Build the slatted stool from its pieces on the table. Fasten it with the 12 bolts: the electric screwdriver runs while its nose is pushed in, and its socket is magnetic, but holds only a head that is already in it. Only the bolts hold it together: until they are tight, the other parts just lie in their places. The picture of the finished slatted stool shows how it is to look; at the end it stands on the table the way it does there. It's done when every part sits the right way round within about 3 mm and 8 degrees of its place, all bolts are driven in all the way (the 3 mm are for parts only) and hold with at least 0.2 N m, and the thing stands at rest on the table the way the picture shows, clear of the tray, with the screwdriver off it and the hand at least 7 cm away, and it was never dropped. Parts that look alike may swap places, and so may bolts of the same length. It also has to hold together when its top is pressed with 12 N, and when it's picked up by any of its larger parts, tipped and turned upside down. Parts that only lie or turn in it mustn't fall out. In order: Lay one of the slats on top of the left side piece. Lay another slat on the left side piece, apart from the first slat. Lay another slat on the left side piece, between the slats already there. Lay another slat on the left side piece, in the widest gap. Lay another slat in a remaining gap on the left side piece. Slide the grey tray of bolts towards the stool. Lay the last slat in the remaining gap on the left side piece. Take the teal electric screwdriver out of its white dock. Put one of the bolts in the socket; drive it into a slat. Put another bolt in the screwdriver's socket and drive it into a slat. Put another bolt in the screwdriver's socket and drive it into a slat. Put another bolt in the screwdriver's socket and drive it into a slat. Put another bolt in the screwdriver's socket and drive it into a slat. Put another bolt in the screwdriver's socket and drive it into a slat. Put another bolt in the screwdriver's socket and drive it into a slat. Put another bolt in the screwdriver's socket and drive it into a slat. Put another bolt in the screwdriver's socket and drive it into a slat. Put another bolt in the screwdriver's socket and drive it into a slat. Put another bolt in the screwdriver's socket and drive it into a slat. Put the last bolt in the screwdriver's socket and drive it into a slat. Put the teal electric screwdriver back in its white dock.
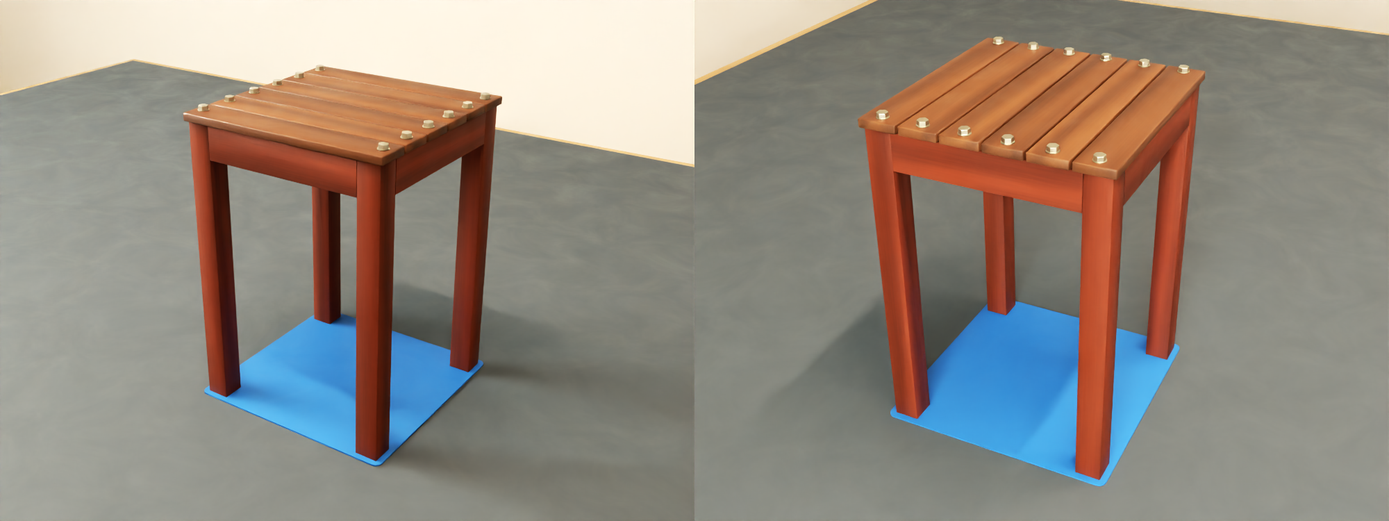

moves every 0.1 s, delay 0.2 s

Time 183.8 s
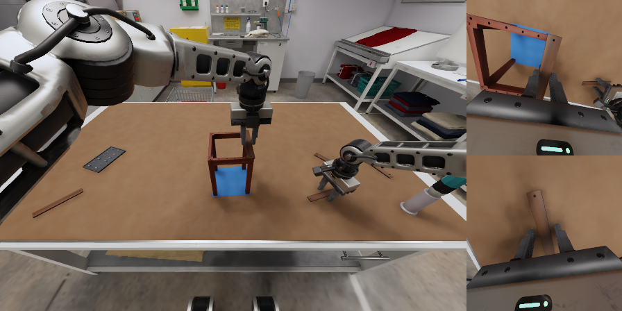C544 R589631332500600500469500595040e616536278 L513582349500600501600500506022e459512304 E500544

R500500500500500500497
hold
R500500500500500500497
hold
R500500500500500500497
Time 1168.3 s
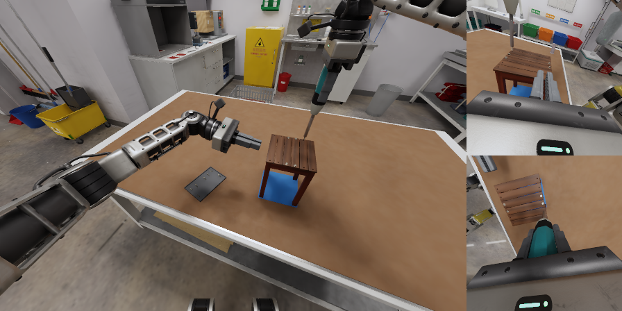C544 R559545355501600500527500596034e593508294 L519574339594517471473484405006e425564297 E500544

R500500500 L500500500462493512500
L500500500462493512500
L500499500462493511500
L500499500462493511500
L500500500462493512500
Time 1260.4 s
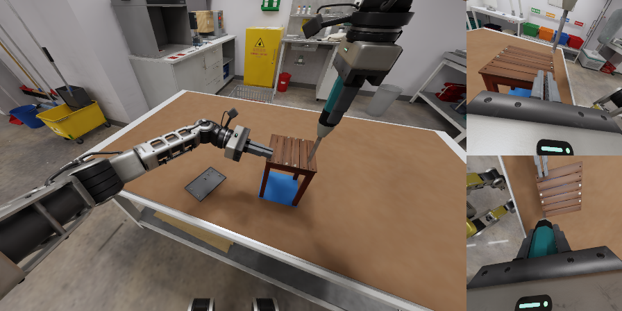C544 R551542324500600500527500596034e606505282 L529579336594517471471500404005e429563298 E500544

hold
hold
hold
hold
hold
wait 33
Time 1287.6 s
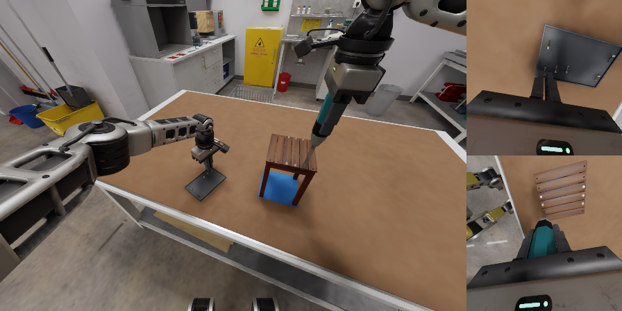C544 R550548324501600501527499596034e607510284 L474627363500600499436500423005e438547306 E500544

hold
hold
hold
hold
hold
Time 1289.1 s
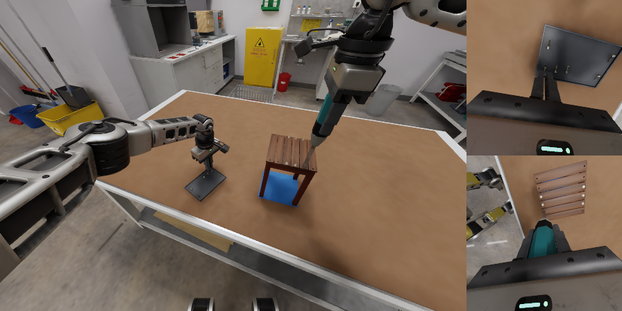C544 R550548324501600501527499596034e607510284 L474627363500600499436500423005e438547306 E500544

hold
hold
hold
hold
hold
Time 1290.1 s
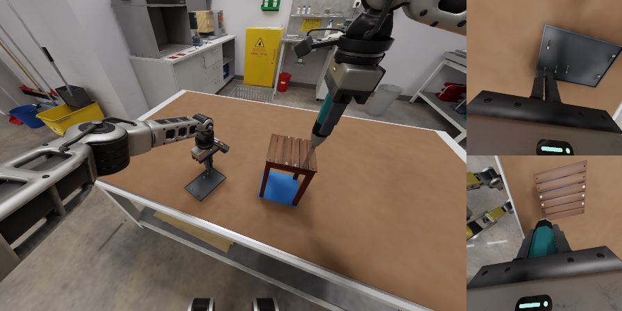C544 R550548324501600501527499596034e607510284 L474627363500600499436500423005e438547306 E500544

hold
hold
hold
hold
hold
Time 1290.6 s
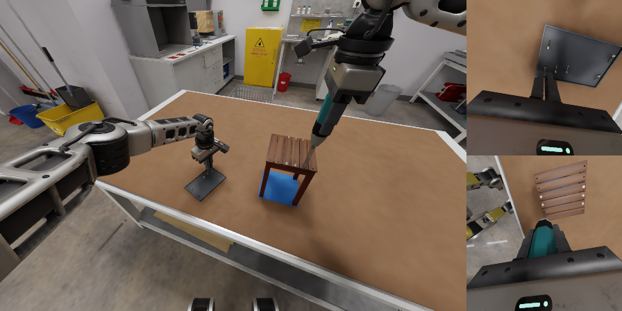C544 R550548324501600501527499596034e607510284 L474627363500600499436500423005e438547306 E500544

hold
hold
hold
hold
R500503500 L500500500501500501500
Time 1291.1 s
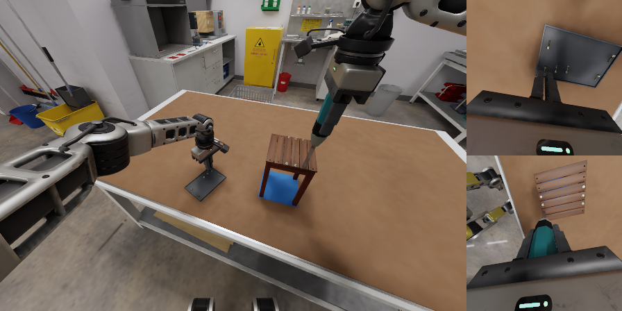C544 R550548324501600501527499596034e607510284 L474627363500600499436500423005e438547306 E500544

R500504500 L500500500502499503500
L500500500503498505500
R500504500 L500499500505498506500e502492502
R500504500 L500499501507497508500
L500499501508496510500
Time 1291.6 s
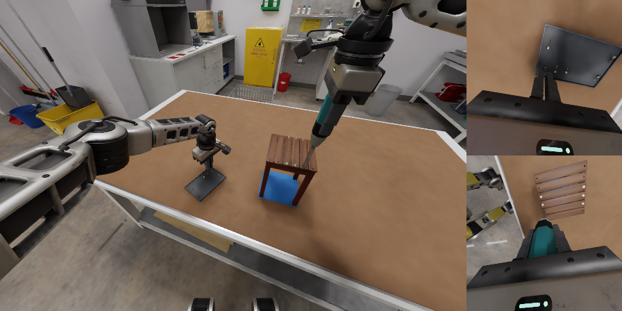C544 R550549324501600501527499596034e607510284 L474627363494600504438499421005e439545306 E500544

R501505500 L500500500507496511500
L499498501507497510500
L499498500507497509500
R500504500 L500499499505497507500
R500505500 L500500500503498504500
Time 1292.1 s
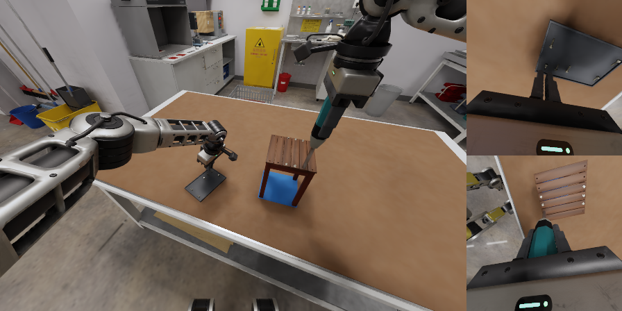C544 R550550324501600501527498596034e607511283 L473627363474595518444500417005e442543307 E500544

hold
hold
L501500500
hold
R500504500
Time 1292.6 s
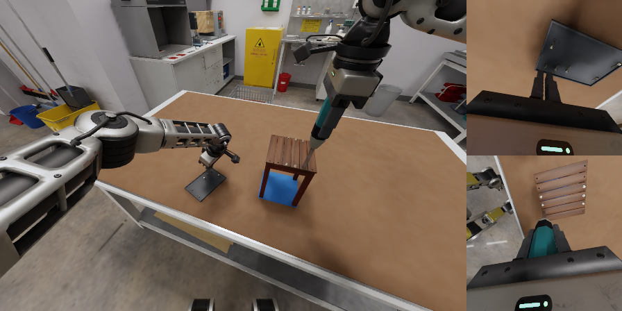C544 R550550324501600501527498596034e607511284 L473627363472594519445500416005e444543307 E500544

hold
hold
hold
hold
hold
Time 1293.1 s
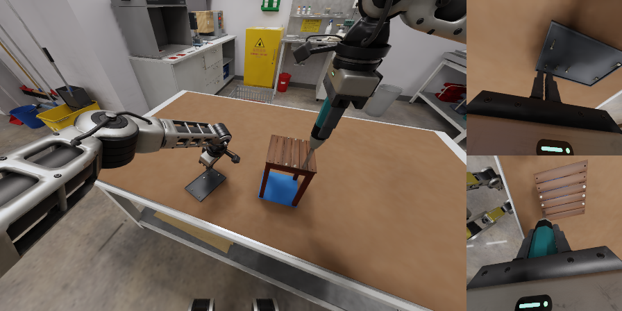C544 R550550324501600502527498596034e607511284 L473626363472594519445500417005e444543307 E500544

hold
hold
hold
hold
hold
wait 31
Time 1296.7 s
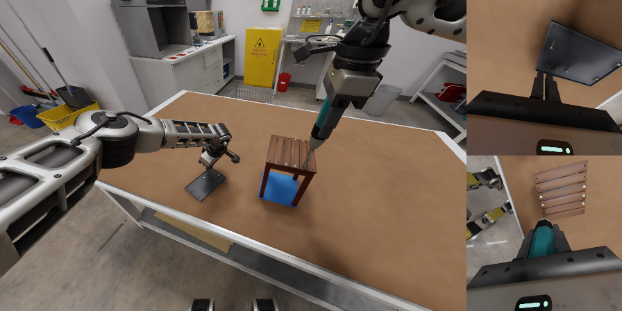C544 R550550324501600502527498596034e607511284 L473626363472594519445500417005e444543307 E500544

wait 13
L500503501
L500509501
L500514500
L499511500
hold
L500501500
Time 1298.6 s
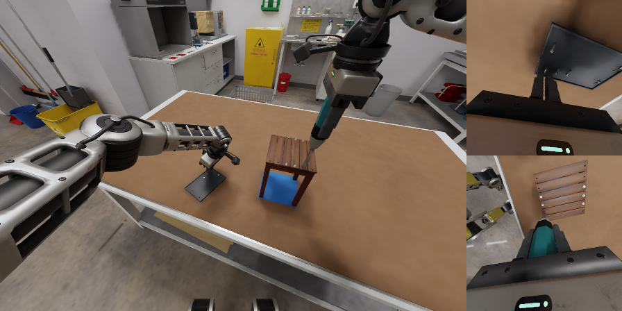C544 R550550324501600501527498596034e607511284 L473630363472594519445500417005e445546306 E500544

hold
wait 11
L500501500500500500495
hold
hold
hold
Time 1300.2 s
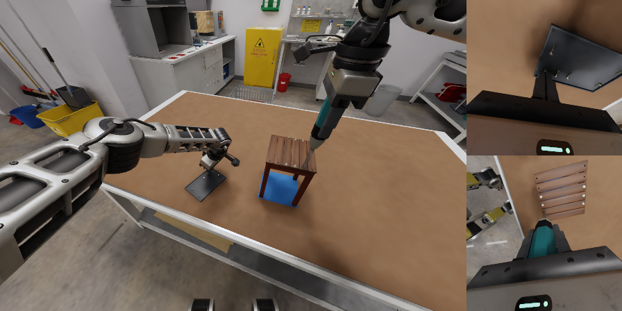C544 R550550324501600502527498596034e607511284 L473631363472594519445500417002e445546306 E500544

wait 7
L500500500
L500498500
L500495501
L501494500498500498500
L502495498497500496500
L503497496495500493500
L505498495493500490500
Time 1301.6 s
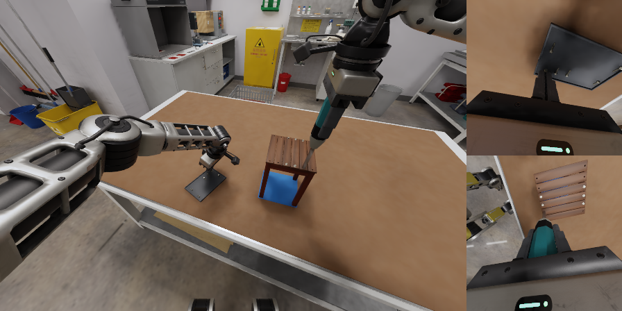C544 R550550324501600502527498596034e607511284 L474629363474595517445500416002e443544306 E500544

L506500494492500488500
L507502494492500487500
L506503494493500488500
L505504496494500491500
L503503498496500494500
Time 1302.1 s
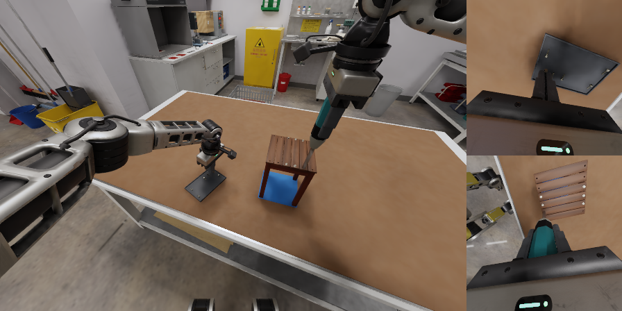C544 R550550324501600501527498596034e607511284 L477629360495600504445500417002e438546306 E500544

hold
hold
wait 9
L501502500
L501505500
L500507499
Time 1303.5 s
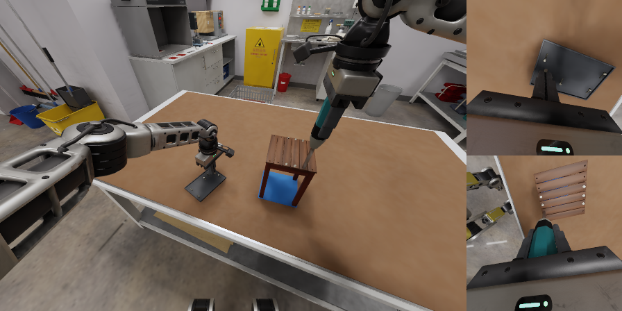C544 R550550324501600502527498596034e607511284 L477629359500600500445500417002e437547305 E500544

L499505500
hold
hold
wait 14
L499502500500500500514
L499502500500500500506
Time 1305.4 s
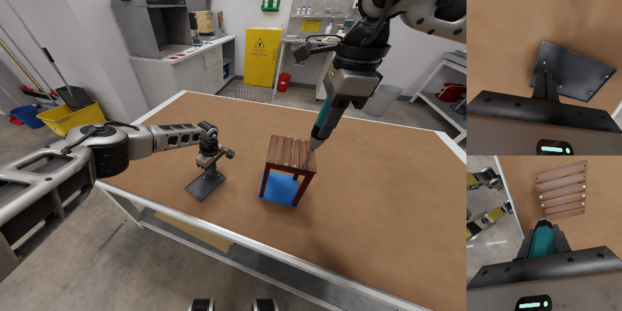C544 R550550324501600502527498596034e607511284 L478631359500600500445500417002e438548305 E500544

hold
hold
hold
hold
L501500500
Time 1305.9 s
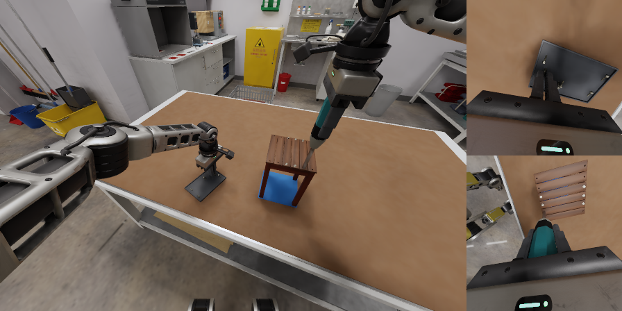C544 R550550324501600501527498596034e607511284 L477631359500600500445500417005e438549305 E500544

L503500499
L503500499
hold
L500501500
L500501500499500500495
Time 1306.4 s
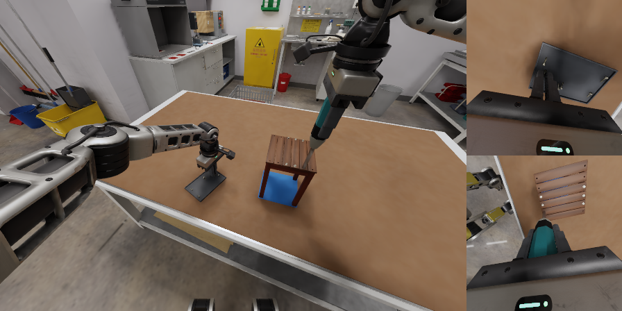C544 R550550324501600502527498596034e607511284 L478631358500600500445500417005e438549305 E500544

hold
hold
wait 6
L500499500
L500497500
L500494501
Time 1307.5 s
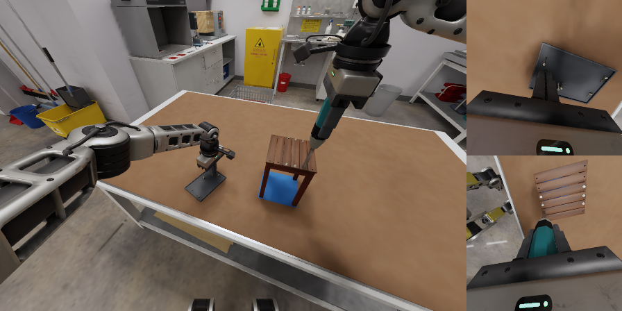C544 R550550324501600502527498596034e607511284 L478631358500600499445500417002e438549305 E500544

L501491501
L502488500500500499500
L505485498498499497500
L508483496496498493500
L513482494495498489500
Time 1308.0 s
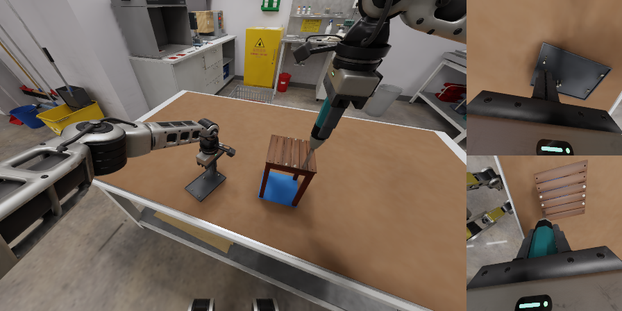C544 R550550324501600502527498596034e607511284 L479627358501600499445500417002e436546306 E500544

L517481492494498486500
L520480490492497484500
L520479491491497483500
L521478491492497483500
L521477491492497483500
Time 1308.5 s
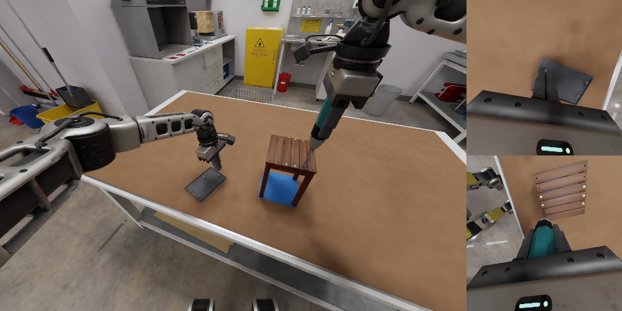C544 R550550324501600502527498596034e607511284 L487616354525596489449503414002e431545305 E500544

L520476490492497483500
L519477490492497483500
L520477489491497483500
L520476490491497483500
L520476490492496483500
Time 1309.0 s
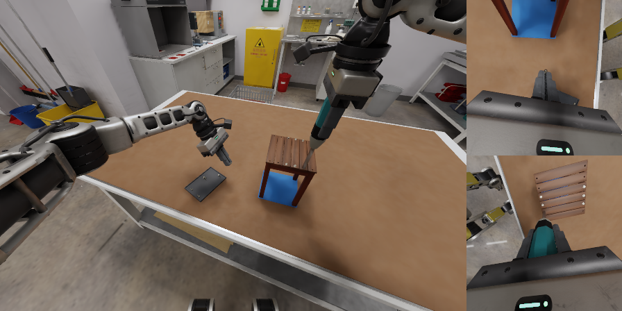C544 R550550324501600502527498596034e607511284 L499602348557579477456505410002e426547303 E500544

L520475491492496483500
L519475492492497482500
L518475492492497482500
L518475491492497483500
L518475492492497483500
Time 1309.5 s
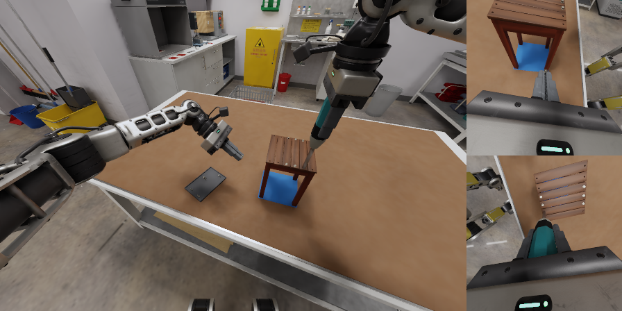C544 R550550324501600502527498596034e607511284 L509590344578556471463504407002e423553301 E500544

L519477493492497483500
L520480493492497485500
L521485492494497487500
L523492492496498490500
L522500493497499494500
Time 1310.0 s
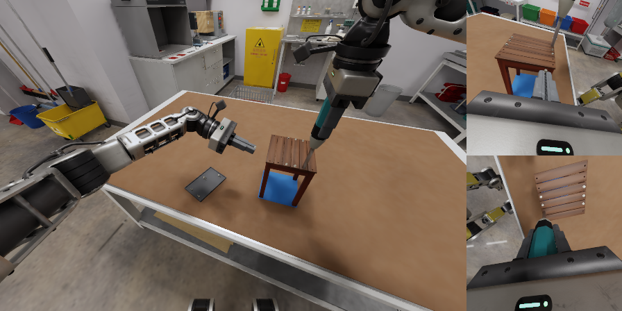C544 R550550324501600501527498596034e607511284 L520577339593524471470501405002e424560298 E500544

L518505495498500497500
L512508497
L507507498
L504505499
L502504499
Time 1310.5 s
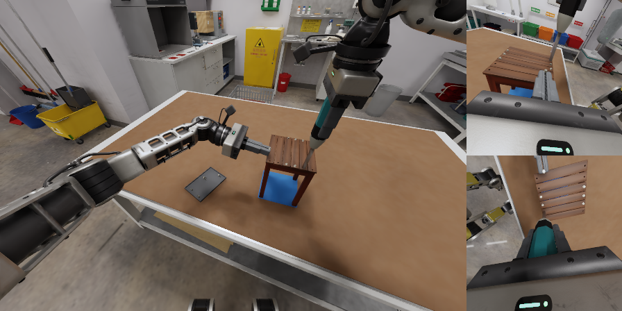C544 R550550324501600501527498596034e607511284 L528579336594517471470500404002e429564298 E500544

L501504500
L500504500
hold
hold
hold
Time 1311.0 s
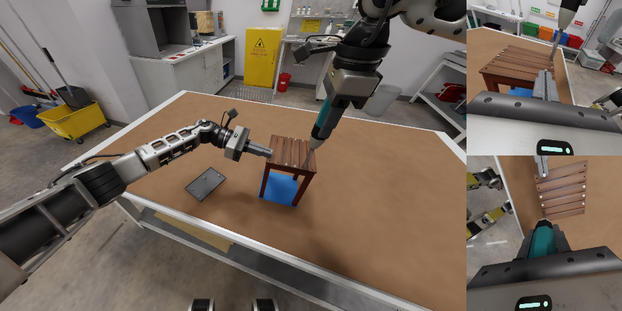C544 R550550324501600502527498596034e607511284 L529580336594517471470500404002e430565298 E500544

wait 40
R500503501
R500502501
R500501501
R500500500
R500499500
R500496500
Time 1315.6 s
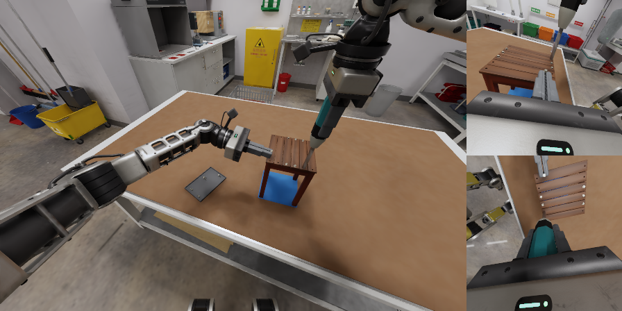C544 R550550324501600501527499596034e607511284 L529580336594517471470500404002e430565298 E500544

R500493500
R497486501
R494482503
R487482507
R479484512e479484511
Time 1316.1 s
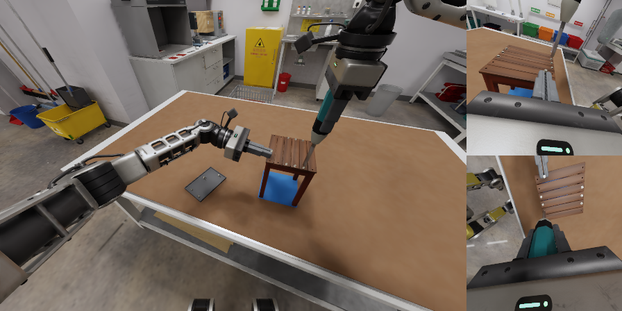C544 R548544325501600501527499596034e605509285 L528580336594517471470500405002e430565298 E500544

R471488516
R466494519499500500500e468488517
R468499519
R473501516500500501500
R482501511
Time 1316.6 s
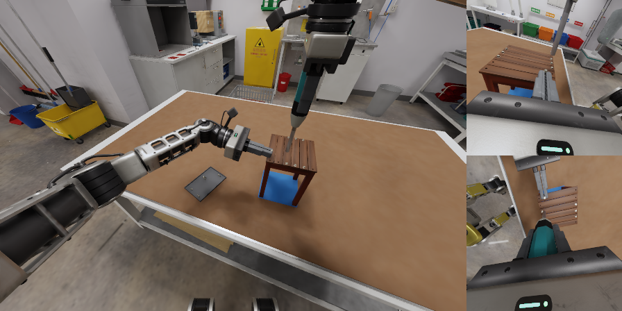C544 R534540333501600500527500596034e590502293 L529579336594517471470500405002e430565298 E500544

R489501506
R495502503
R499503501
R501502500
R501501500
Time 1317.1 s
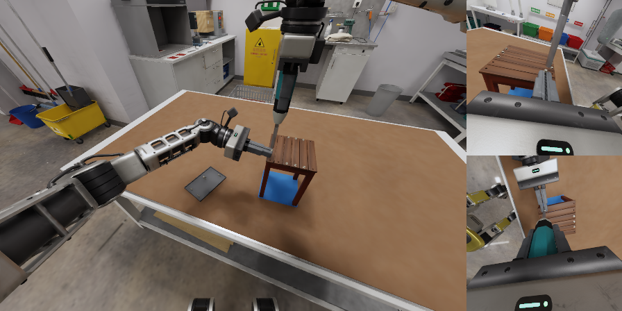C544 R528541336500600500527500596034e585502296 L529579336594517471470500405002e430565298 E500544

hold
R500500500
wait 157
R500500500
R501500501
R501500501
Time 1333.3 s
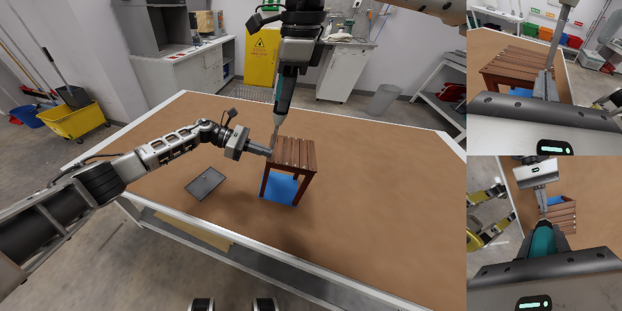C544 R528542336500600500527500596034e586503296 L529579336594517471470500405002e430565298 E500544

hold
hold
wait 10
R500500500
R500502500
R500505500
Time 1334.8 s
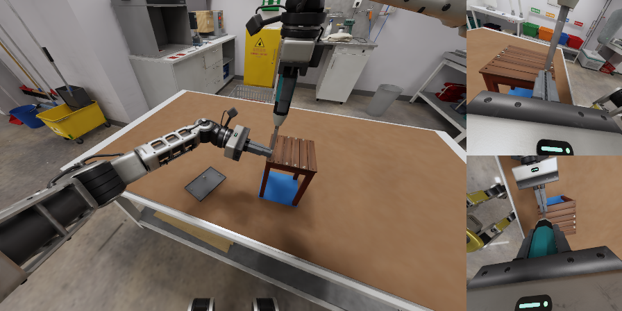C544 R528542336500600500527500596034e586503296 L529579336594517471470500405002e430565298 E500544

R500506501
R500507501
hold
hold
hold
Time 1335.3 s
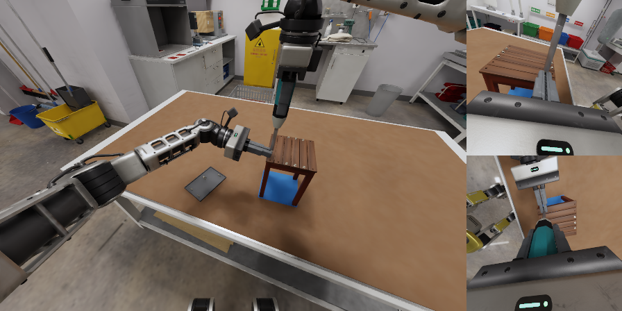C544 R528544336501600500527500596034e586504296 L529579336594517471470500404002e430565298 E500544

R500504500
hold
hold
R500501500
R499499500
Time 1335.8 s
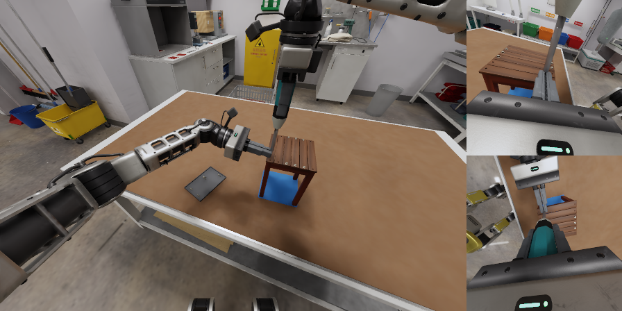C544 R528544336500600500527500596034e586504296 L529579336594517471470500405002e430565298 E500544

hold
hold
hold
hold
hold
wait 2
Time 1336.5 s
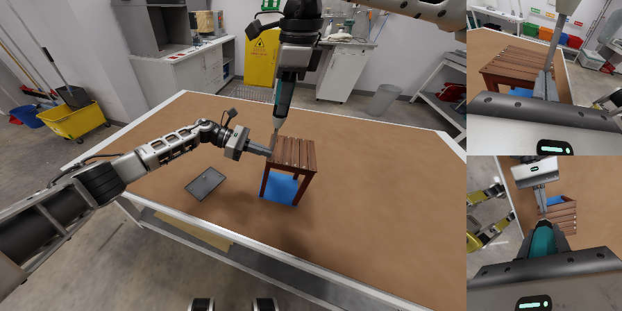C544 R528544336501600500527499596034e586503296 L529579336594517471470500405001e430565298 E500544

hold
hold
hold
hold
R500500501
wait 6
L500503500500500501514
L500503500500500501507
hold
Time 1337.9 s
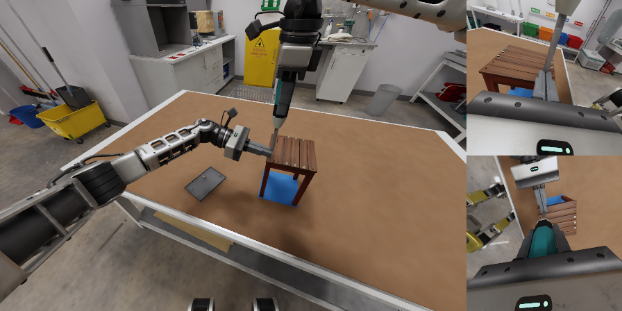C544 R528544336501600500527500596034e586503296 L529579336594517471470500405005e430565298 E500544

hold
R500500500 L500503500500500501497
hold
hold
hold
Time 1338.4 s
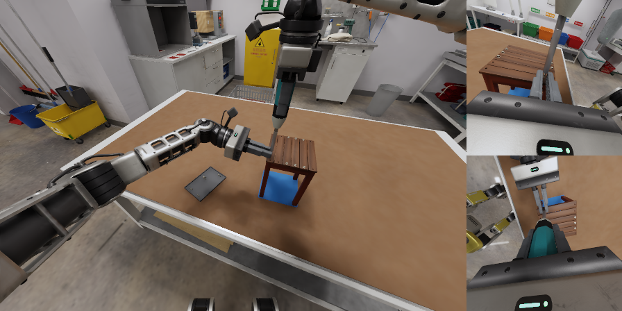C544 R528544336500600500527500596034e586504296 L529579336594517471470500405008e430565298 E500544

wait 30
R500499500
R500498500
R500496500
R500493500
R501490500
R501488500
R501491498 L499504500501499501506
R500499500 L500500500500500500500
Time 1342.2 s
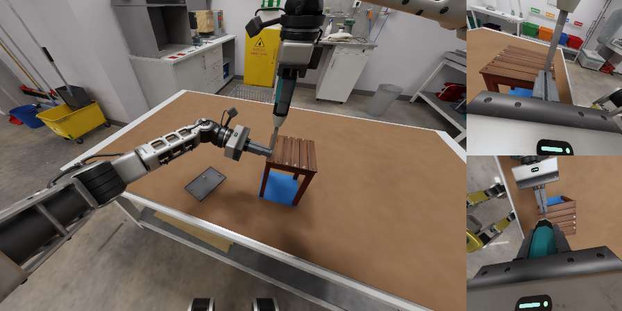C544 R528541336500600500527500596034e586502296 L529579336594517471470500405002e430565298 E500544

hold
hold
hold
hold
hold
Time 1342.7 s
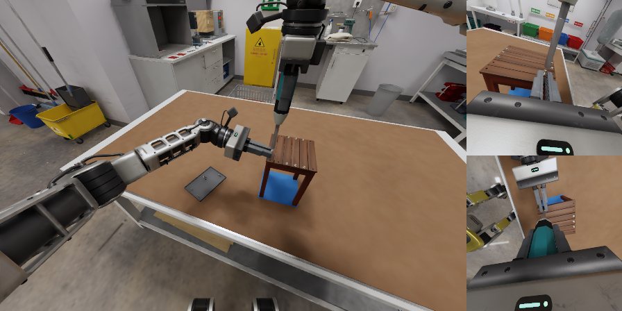C544 R528541336500600500527500596034e586502295 L529579336594517471470500405006e430565297 E500544

hold
hold
hold
hold
hold
R500499500
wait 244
L500500500500500500497
hold
hold
hold
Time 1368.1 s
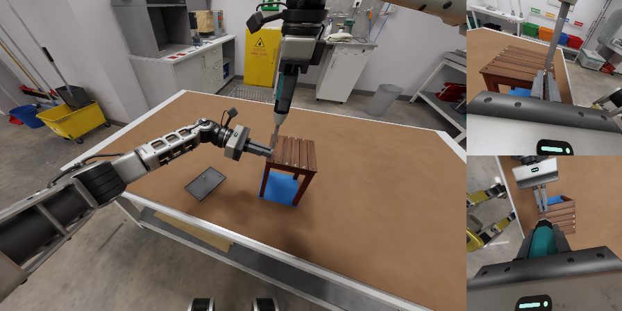C544 R528541336500600500527500596034e586503296 L529579336594517471470500405002e430565298 E500544

hold
hold
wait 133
R500498500
R500497499 L500499500
R500496499 L500498500500500499500
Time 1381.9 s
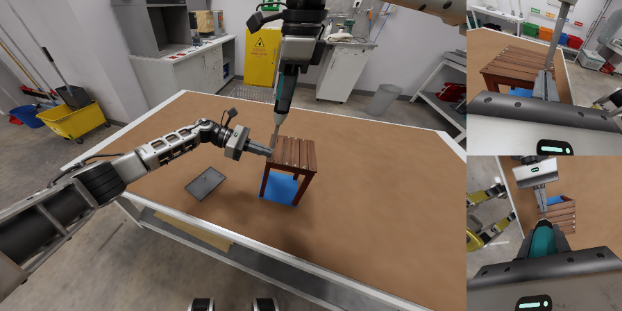C544 R528541336500600500527500596034e586503296 L529579336594517471470500405002e430565298 E500544

R500496500 L500498500499500497500
R500496500 L500498500498500495500
R500496500 L499497501498500494500
R500496500 L499497501498500493500
R500496500 L499498500498500492500
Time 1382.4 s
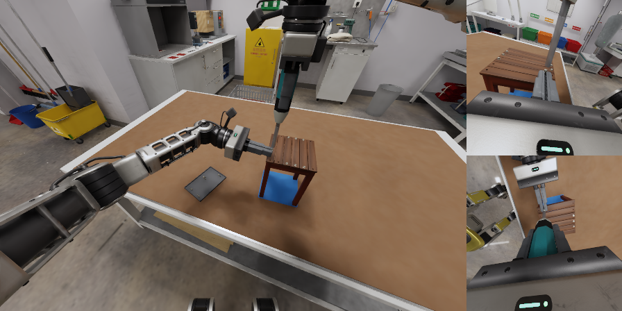C544 R528540336500600500527500596034e585502295 L529578336595510470470499405002e431567297 E500544

L499499500498500493500
L499499500498500495500
L500500500
hold
hold
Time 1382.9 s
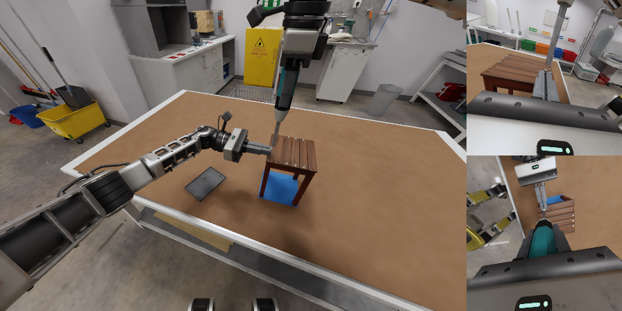C544 R528539336500600500527500596034e585502295 L528577337595499470470499405002e433570295 E500544

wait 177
R499499500
R499500500
R499501500
R499501501
R499501501
